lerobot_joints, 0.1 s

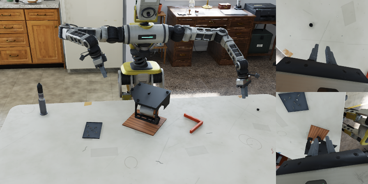R joints 130 76 -121 111 -62 83 -55, 378 -294 295, 1 34 -94, -100 4 0, 24. L joints 59 87 -80 82 -99 55 37, 399 603 103, 24 18 -95, 61 -79 1, 24. Torso joints 421. Base. Camera 1886 -377 1037, -85 16 -49, 17 99 3
{"right_j1.pos": 129.9, "right_j2.pos": 75.8, "right_j3.pos": -120.6, "right_j4.pos": 111.3, "right_j5.pos": -62.0, "right_j6.pos": 82.8, "right_j7.pos": -54.8, "right_grip.pos": 22, "left_j1.pos": 59.5, "left_j2.pos": 87.4, "left_j3.pos": -79.8, "left_j4.pos": 82.0, "left_j5.pos": -99.5, "left_j6.pos": 54.8, "left_j7.pos": 36.8, "left_grip.pos": 22, "t1.pos": 421.2, "forward.pos": 0.0, "left.pos": 0.0, "turn_left.pos": 0.0}

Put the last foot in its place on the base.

{"right_j1.pos": 129.1, "right_j2.pos": 76.1, "right_j3.pos": -121.2, "right_j4.pos": 111.7, "right_j5.pos": -62.7, "right_j6.pos": 81.7, "right_j7.pos": -55.1, "right_grip.pos": 22, "left_j1.pos": 57.4, "left_j2.pos": 82.7, "left_j3.pos": -80.5, "left_j4.pos": 69.6, "left_j5.pos": -98.7, "left_j6.pos": 51.5, "left_j7.pos": 39.3, "left_grip.pos": 22, "t1.pos": 429.2, "forward.pos": 0.0, "left.pos": 0.0, "turn_left.pos": 0.0}
